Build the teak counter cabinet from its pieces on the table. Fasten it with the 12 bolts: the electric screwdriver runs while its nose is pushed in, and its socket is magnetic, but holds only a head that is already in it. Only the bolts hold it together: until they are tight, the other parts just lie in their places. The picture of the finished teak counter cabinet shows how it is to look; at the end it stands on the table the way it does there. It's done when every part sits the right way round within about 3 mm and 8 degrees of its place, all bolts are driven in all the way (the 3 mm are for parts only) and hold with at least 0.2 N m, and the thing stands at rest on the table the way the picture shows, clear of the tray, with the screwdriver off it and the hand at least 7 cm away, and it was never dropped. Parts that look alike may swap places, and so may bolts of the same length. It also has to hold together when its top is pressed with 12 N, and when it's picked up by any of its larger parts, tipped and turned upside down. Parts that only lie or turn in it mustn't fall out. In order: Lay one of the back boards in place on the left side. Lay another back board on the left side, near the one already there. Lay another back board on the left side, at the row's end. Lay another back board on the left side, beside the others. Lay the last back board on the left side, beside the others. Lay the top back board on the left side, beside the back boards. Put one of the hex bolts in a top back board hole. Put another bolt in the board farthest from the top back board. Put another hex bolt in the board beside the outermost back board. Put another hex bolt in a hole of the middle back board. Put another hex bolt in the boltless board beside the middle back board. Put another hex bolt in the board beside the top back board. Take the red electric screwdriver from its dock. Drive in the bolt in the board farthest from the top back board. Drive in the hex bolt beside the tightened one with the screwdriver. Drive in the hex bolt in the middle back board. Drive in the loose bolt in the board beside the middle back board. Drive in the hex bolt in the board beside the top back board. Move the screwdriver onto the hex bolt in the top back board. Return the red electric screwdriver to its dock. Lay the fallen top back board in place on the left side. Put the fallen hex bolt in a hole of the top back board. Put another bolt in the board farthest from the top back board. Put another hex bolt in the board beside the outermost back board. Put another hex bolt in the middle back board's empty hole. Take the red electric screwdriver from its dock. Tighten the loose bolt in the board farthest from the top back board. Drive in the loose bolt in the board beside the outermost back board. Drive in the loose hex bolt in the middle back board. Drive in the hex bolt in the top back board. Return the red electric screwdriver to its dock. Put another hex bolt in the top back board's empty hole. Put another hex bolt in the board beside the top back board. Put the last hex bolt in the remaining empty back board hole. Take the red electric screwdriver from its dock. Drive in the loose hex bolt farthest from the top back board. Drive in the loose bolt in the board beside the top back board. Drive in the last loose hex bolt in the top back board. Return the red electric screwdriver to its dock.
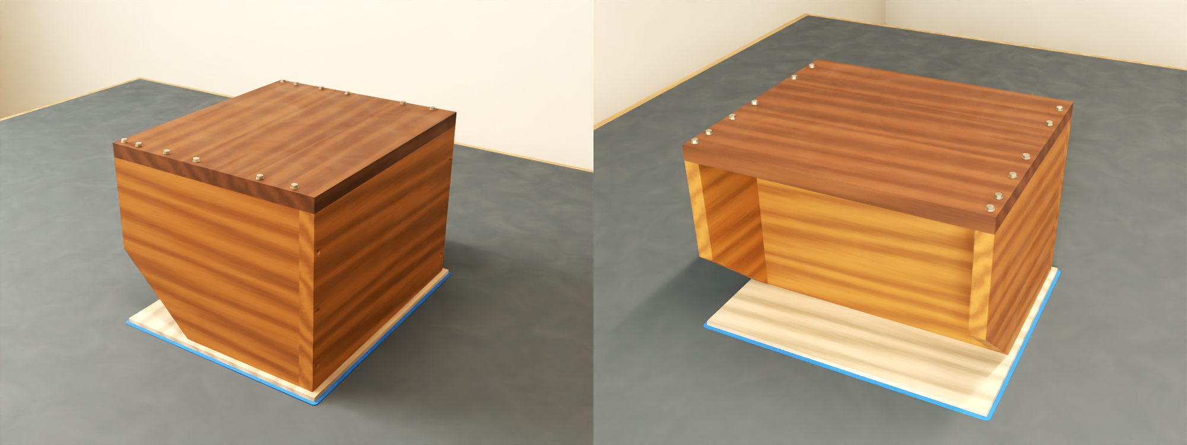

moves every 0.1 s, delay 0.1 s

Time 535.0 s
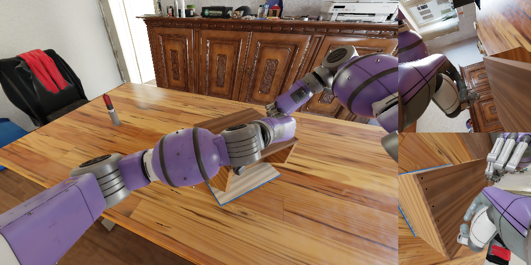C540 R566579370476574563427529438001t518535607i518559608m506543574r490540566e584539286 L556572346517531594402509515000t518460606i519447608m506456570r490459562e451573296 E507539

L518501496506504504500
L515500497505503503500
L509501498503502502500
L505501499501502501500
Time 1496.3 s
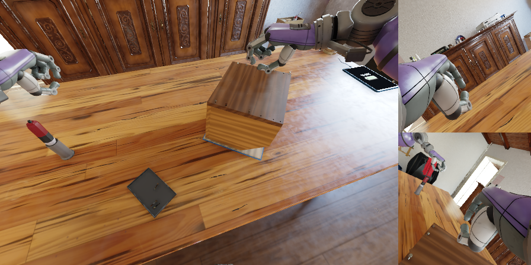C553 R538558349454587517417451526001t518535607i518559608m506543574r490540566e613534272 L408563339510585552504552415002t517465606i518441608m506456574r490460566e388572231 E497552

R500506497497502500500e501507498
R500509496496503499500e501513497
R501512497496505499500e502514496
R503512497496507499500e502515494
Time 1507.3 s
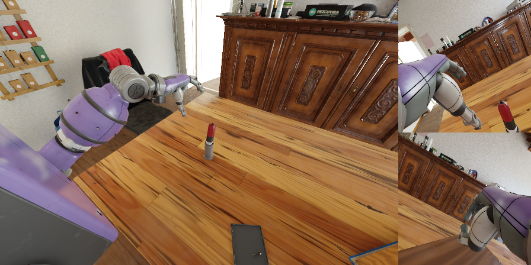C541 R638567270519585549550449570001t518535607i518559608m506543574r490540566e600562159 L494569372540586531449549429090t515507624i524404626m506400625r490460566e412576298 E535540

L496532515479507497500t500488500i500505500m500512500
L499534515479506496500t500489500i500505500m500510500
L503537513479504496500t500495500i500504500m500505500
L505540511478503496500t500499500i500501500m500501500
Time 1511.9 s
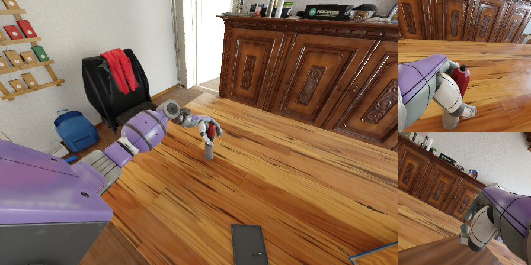C541 R638567270519585549550449570001t518535607i518559608m506543574r490540566e600562159 L517611370555574461442500418049t515485624i524421625m506421626r490460566e436585307 E535540

Lt500496500i500505500m500505500
Lt500496500i500505500m500505500
Lt500496500i500505500m500505500
Lt500496500i500505500m500505500
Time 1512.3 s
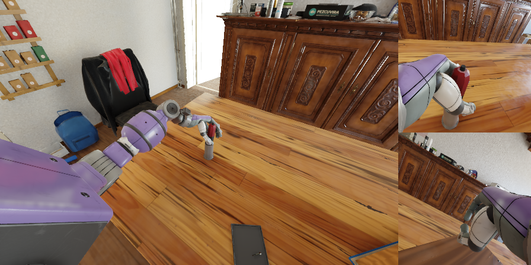C541 R638567270519585549550449570001t518535607i518559608m506543574r490540566e600562159 L517611370555574461442500418040t515481624i524427625m506426626r490460566e436585307 E535540

Lt500496500i500505500m500505500
Lt500496500i500505500m500505500
Lt500496500i500505500m500505500
Lt500495500i500505500m500505500
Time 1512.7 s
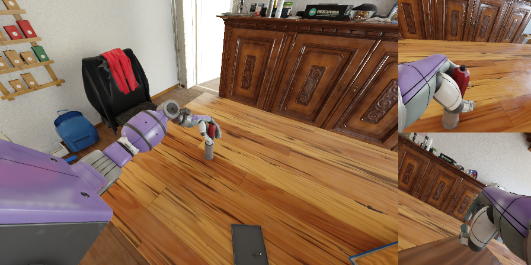C541 R638567270519585549550449570001t518535607i518559608m506543574r490540566e600562159 L517611370555574461442500418029t515477625i524433625m506433626r490460566e436585307 E535540

Lt500495500i500505500m500505500
Lt500495500i500505500m501506500
Lt500495500i500506500m501506500
Lt500495500i500506500m500506500
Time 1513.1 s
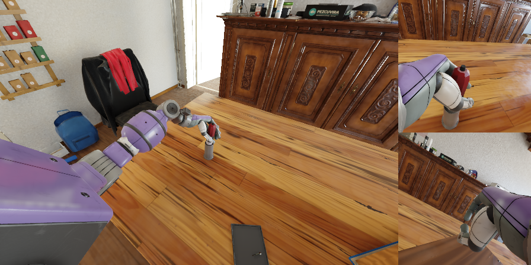C541 R638567270519585549550449570001t518535607i518559608m506543574r490540566e600562159 L517611370555574461442500418017t515471625i524439626m506439626r490460566e436585307 E535540

Lt500495500i500506500m500506500
Lt500495500i500506500m500506500
Lt500495500i500506500m500506500
Li500502500
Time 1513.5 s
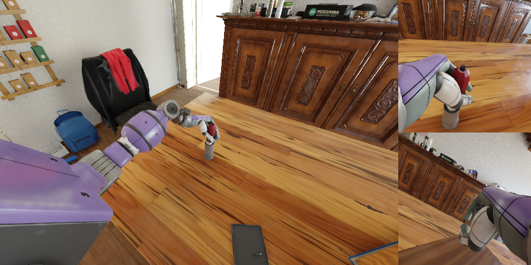C541 R638567270519585549550449570001t518535607i518559608m506543574r490540566e600562159 L517611370555574461442500418005t515466625i524446626m507446626r490460566e436585307 E535540

Lt501486495i498507496m499506496r500500499
Lt503472488i496515493m499510493r500500497
Lt505463480i495518491m498516489r500500497
Lt504468483i496514494m498516490r500500497
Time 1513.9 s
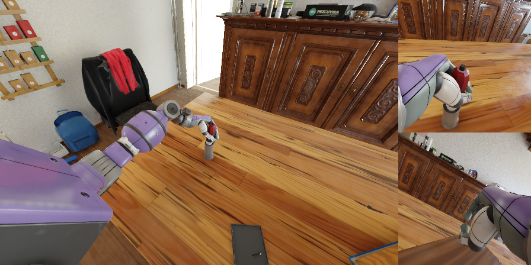C541 R638567270519585549550449570001t518535607i518559608m506543574r490540566e600562159 L517612370555574461442500419000t516460623i524451624m507449624r490460564e436585307 E535540

Lt503471485r500500497
Li496514493r500500497
Lm498514491
Lr500499497
Li497512494
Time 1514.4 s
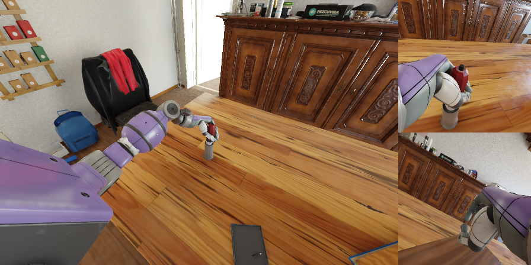C541 R638567270519585549550449570001t518535607i518559608m506543574r490540566e600562159 L517612369555574461442500418000t515459622i523452623m506451624r490459560e436585307 E535540

Lr500499497
L499497501i497513494r500499498
L499493501t504471485r500499498
L499488502r500499499
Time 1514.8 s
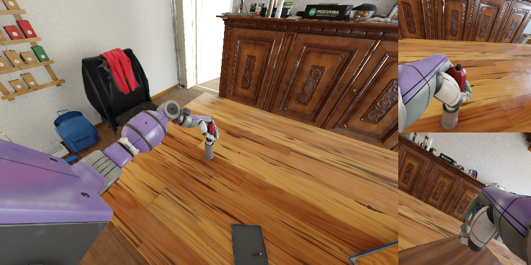C541 R638567270519585549550449570001t518535607i518559608m506543574r490540566e600562159 L517611369555574461442500418000t515458622i522451624m507452623r490458557e436585307 E535540

L499483501i498515492m498513492
L500477500
L500472499
L499470500i497513494
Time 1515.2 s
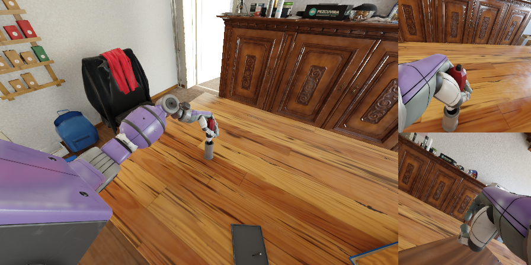C541 R638567270519585549550449570001t518535607i518559608m506543574r490540566e600562159 L517605370555574461442500418000t515458622i523452623m506452623r490457556e435583308 E535540

L499470500i497512494
L499468500i497513494
L500470500i499516492
L500476500
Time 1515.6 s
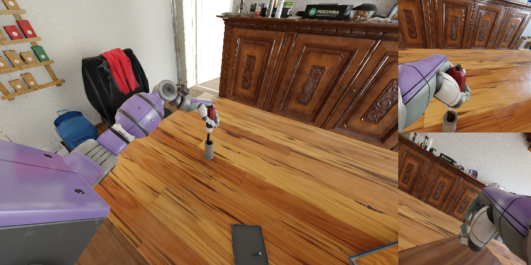C541 R638567270519585549550449570001t518535607i518559608m506543574r490540566e600562159 L516591370555574461442500418000t514458622i519450624m506452623r490457556e434578311 E535540

L500484500m498514491
L500492500i497514493
hold
Li497513494
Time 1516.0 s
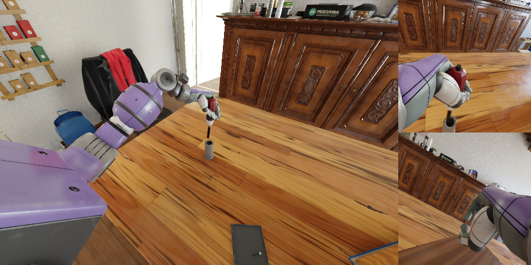C541 R638567270519585549550449570001t518535607i518559608m506543574r490540566e600562159 L516584370555574461442500419000t515458622i523452624m506452623r490457556e434576313 E535540

Li496510495
Li496512495m498515491
Lt504472486i497514493
Li496513494m498515490
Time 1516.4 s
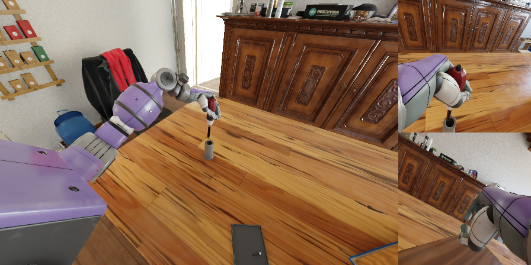C541 R638567270519585549550449570001t518535607i518559608m506543574r490540566e600562159 L517584370555574461442500419000t515458622i523452624m506452623r490457556e434575313 E535540

Lt504471486i495509496
Lm498515489
Li496512494
Lm498516489
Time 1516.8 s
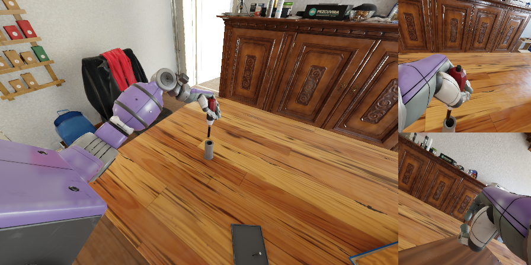C541 R638567270519585549550449570001t518535607i518559608m506543574r490540566e600562159 L517584370555574461442500419000t515458622i524451624m506452623r490457556e434576313 E535540

Li497515493
Li498517491
Li499518491
Li498516492
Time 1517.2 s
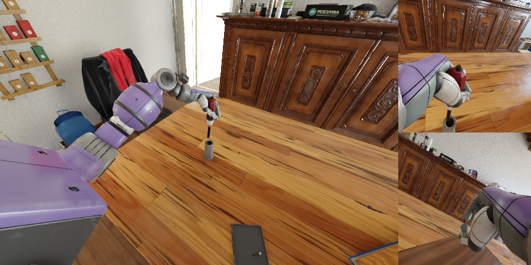C541 R638567270519585549550449570001t518535607i518559608m506543574r490540566e600562159 L517584370555574461442500419000t515458622i521451624m506453623r490456556e434576313 E535540

Li497512494
Li497513494
Lt504472486i498516493m498516489
Li499518491m498514491
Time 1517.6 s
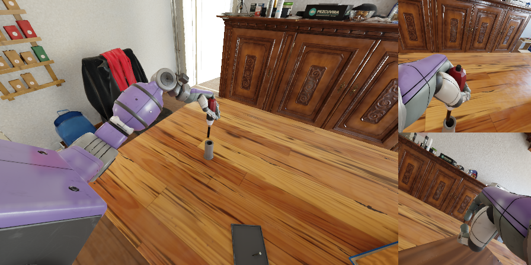C541 R638567270519585549550449570001t518535607i518559608m506543574r490540566e600562159 L517584370555574461442500419000t514458622i519450624m506453623r490456556e434576313 E535540

Li497514493
Li496511495
Li497512494m498515490
Li497515493
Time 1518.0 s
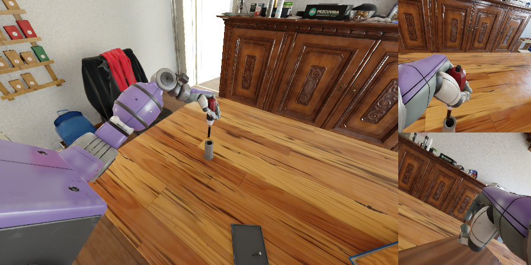C541 R638567270519585549550449570001t518535607i518559608m506543574r490540566e600562159 L517584370555574461442500419000t515458622i522451624m506453623r490456556e434576313 E535540

Li496513494
hold
Li496511495
hold
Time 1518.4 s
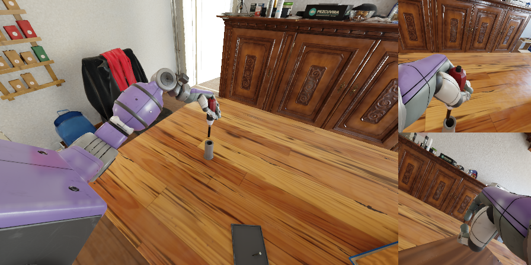C541 R638567270519585549550449570001t518535607i518559608m506543574r490540566e600562159 L517584370555574461442500419000t515458622i524452624m506453623r490456556e434576313 E535540

hold
L501496498500501500500i496512494m498516489
L502491495500503500500
L504482491500506500500
L507475487499510500500
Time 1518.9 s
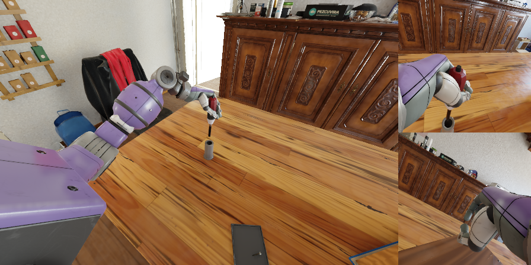C541 R638567270519585549550449570001t518535607i518559608m506543574r490540566e600562159 L517581368554574459439500420000t515458622i523452624m506453623r490456556e434575313 E535540

L509471485498511500500
L509468483498512500500
L509466482498513500500
L509464481498514500500t503473487
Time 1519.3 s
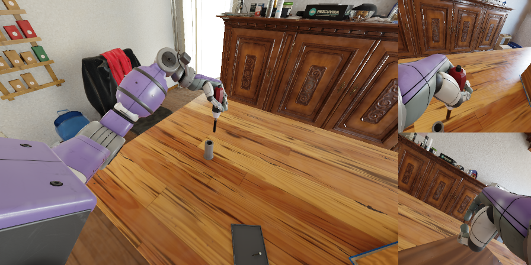C541 R638567270519585549550449570001t518535607i518559608m506543574r490540566e600562159 L521569361546573449427498432000t515458622i523452624m506453623r490456556e439570318 E535540

L509465482499513500500m498517488
L509467483499513500500
L509469483498512500500
L509471484498511500500
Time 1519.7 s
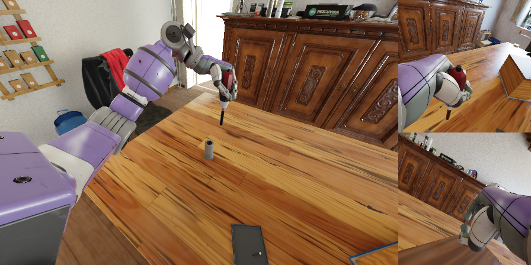C541 R638567270519585549550449570001t518535607i518559608m506543574r490540566e600562159 L524554352535571439415497448000t515458622i523452624m506453623r490456556e446563323 E535540

L507477488499509500500
L504484493499506500500
L502491496
hold
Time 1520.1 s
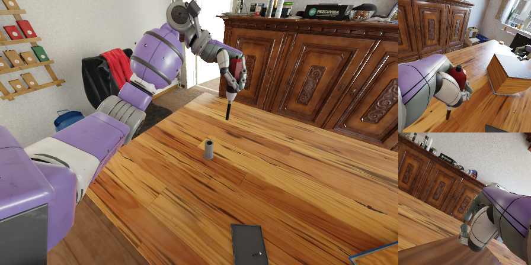C541 R638567270519585549550449570001t518535607i518559608m506543574r490540566e600562159 L526545348527570434409496458000t515458622i523452624m506453623r490456556e453557326 E535540

L500499500
Li497511495m498517487
hold
hold
Li496509496m498518487
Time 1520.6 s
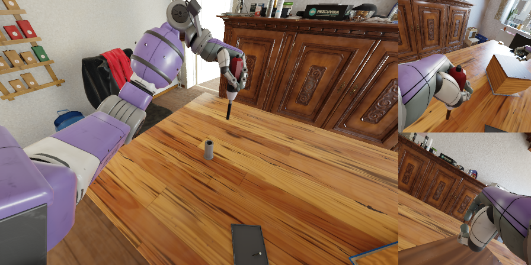C541 R638567270519585549550449570001t518535607i518559608m506543574r490540566e600562159 L527545347528570434409496458000t515458622i525452624m506453623r490456556e453557326 E535540

Lt503474487 B500498500
B499495500
Li496511495 B499491500
B498489500
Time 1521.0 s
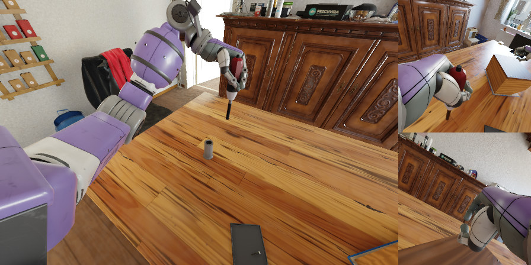C541 R638567269519585549550449570001t518535607i518559608m506543574r490540566e600562159 L527545347528570434409496458000t515458622i523451624m506453623r490456556e453557326 E535540

Lt503474488i497513494 B498486500
Li498515493 B498484500
B498481500
Li497513494 B497479500
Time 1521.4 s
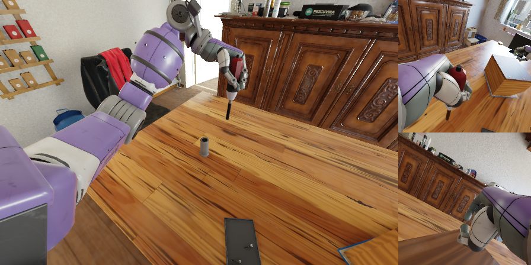C541 R638567269519585549550449570001t518535607i518559608m506543574r490540566e600562160 L527545347528570434409496458000t515458622i522451625m506453623r490456556e453557326 E535540

Lm498518486 B497477500
B496474500
B496472500
B496470500
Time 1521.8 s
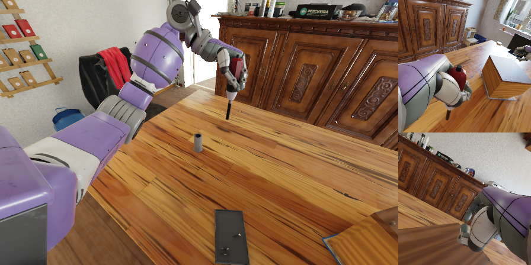C541 R638567269519585549550449570001t518535607i518559608m506543574r490540566e599562160 L527545347528570434409496458000t515458622i522451625m506453623r490456556e452557327 E535540

B496468499
B495466499
B495465500
B495465500
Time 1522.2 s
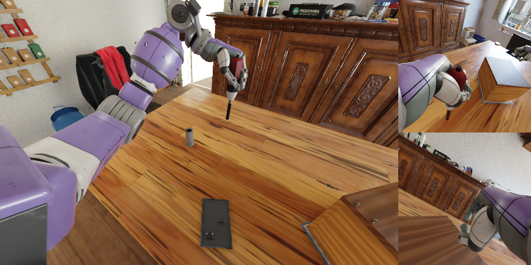C541 R638567269519585549550449570001t518535607i518559608m506543574r490540566e599562160 L527545347528570434409496458000t515458622i522451625m506453623r490456556e452557327 E535540

Lt503474488 B495463500
B495462500
Lm498519485 B495462500
B495461500
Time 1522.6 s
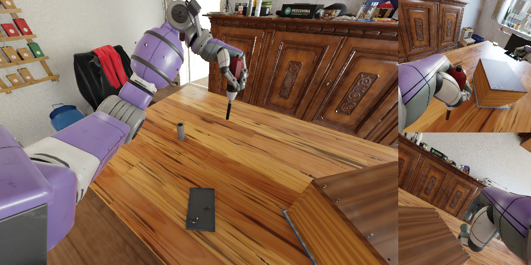C541 R638567270519585549550449570001t518535607i518559608m506543574r490540566e599562161 L527545347528570434409496458000t515458623i522451625m506453623r490456556e452557327 E535540

B495461500
B494460500
B494461500
B495461500
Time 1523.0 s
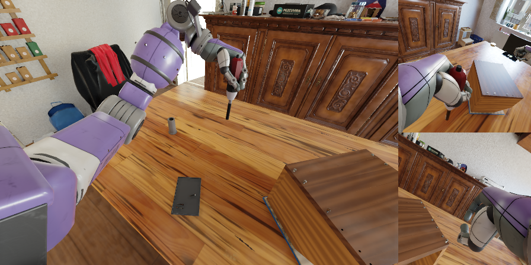C541 R637567270519585549550449570001t518535607i518559608m506543574r490540566e599562161 L527545348528570434409496458000t515458623i522451625m506454623r490456556e452557327 E535540

B495461499
B495463499
Lt502475488 B495463500
B495465500
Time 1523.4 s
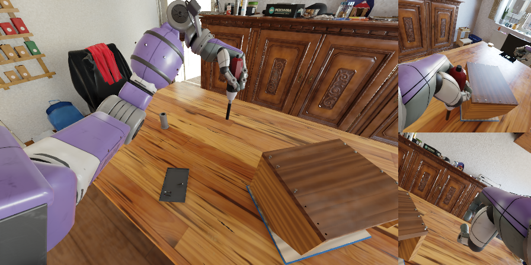C541 R637567270519585549550449570001t518535607i518559608m506543574r490540566e599562161 L527545347528570434409496458000t515458623i522451625m506454623r490456556e452557327 E535540

B495466500
Li498512494m498519484 B496468500
B496469500
Li497509496 B496471500
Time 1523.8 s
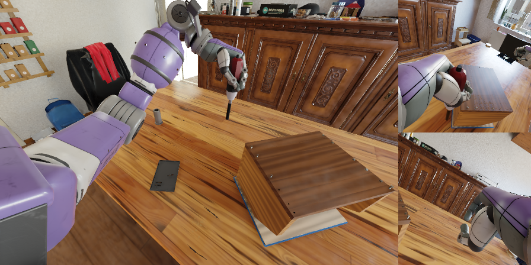C541 R638567270519585549550449570001t518535607i518559608m506543574r490540566e599562160 L527545347528570434409496458000t515458622i525453624m506454622r490456556e452557327 E535540

Li497502499m498520484 B496474500
Li497503499 B497476500
Li497510496 B497477500
Lt502476489i496511495 B497480500
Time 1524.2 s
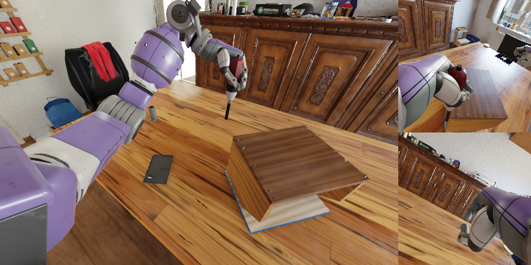C541 R638567270519585549550449570001t518535607i518559608m506543574r490540566e599562160 L527545347528570434409496458000t515458622i524450625m506454622r490456556e453557327 E535540

B498482500
Li496509496 B498485500
Li497512495 B498488500
Li497513494 B499491500
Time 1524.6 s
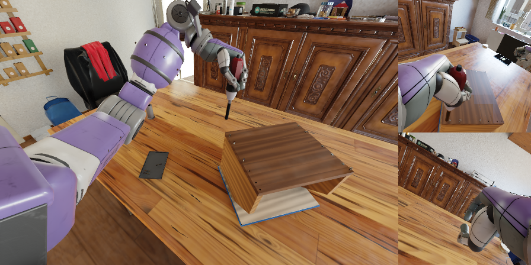C541 R637567270519585549550449570001t518535607i518559608m506543574r490540566e600562160 L527545347528570434409496458000t515458622i522450625m506454622r490456556e453557326 E535540

B499494500
Li498515493 B500496500
Lt502475488i499519490
hold
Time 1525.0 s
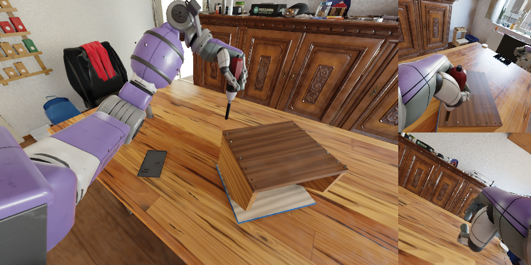C541 R638567270519585549550449570001t518535607i518559608m506543574r490540566e600562159 L527545348528570434409496458000t515458623i520450625m506454622r490456555e453557326 E535540

Li498513494
Li498506497
hold
Li497509496
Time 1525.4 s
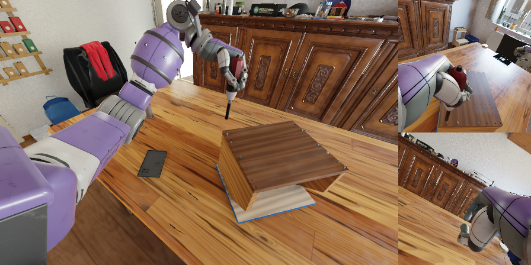C541 R638567270519585549550449570001t518535607i518559608m506543574r490540566e600562159 L527545347528570434409496458000t515458622i523451624m506454622r490456556e453557326 E535540

Lt501476489i497509496
hold
Li497511495
Li497510496
hold
Li497511495
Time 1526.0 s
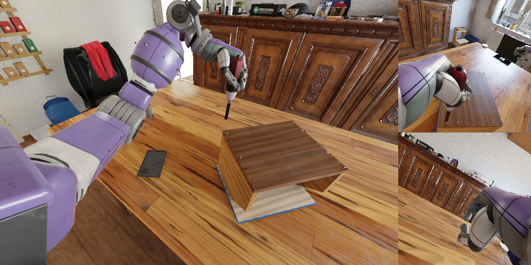C541 R638567270519585549550449570001t518535607i518559608m506543574r490540566e600562159 L527545347528570434409496458000t515458622i523451625m506454622r490456556e453557326 E535540

hold
hold
Lm498520484
hold
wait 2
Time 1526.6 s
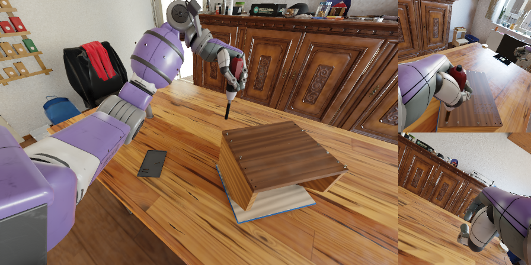C541 R638567270519585549550449570001t518535607i518559608m506543574r490540566e600562159 L527545347528570434409496458000t515458623i523451624m506454622r490456556e453557326 E535540

hold
Lt501475489
hold
hold
hold
Lt501475488
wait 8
Lm498519484
hold
hold
hold
L500502500
L500505499501500499500
L500511498501500497500
L500516497501500496500
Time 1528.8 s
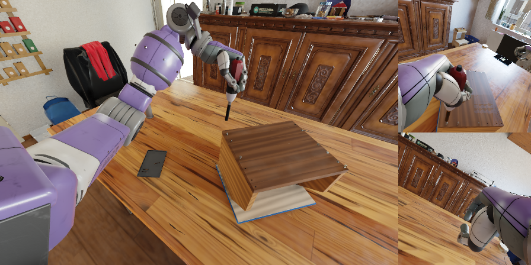C541 R638567270519585549550449570001t518535607i518559608m506543574r490540566e600562159 L527547347529570434409498458000t515458623i523451624m506454622r490456556e453558325 E535540

L500518497501500496500
L500517498501500497500
L500514499
L500509500500500499500
